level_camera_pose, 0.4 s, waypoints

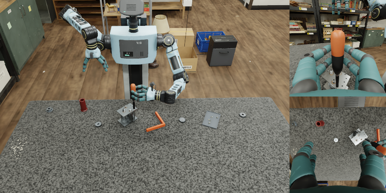R -296 766 1202, 0 100 0, 100 0 2, 112, tips 19 -66 131, 19 66 131, -19 66 131, -19 -66 131. L -69 902 1142, -97 1 24, 24 0 97, 24, tips 19 20 130, 19 -20 130, -19 -20 130, -19 20 130. Base. Camera 1146, 0 63 77, 100 0 0
R426691550500600500600500502112t500500500i500500500m500500500r500500500 L483725535403501524524500597024t500500500i500500500m500500500r500500500 B500500500

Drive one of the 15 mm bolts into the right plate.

L483727536403501524524500597009t500479492i501535481m500536480r500464479
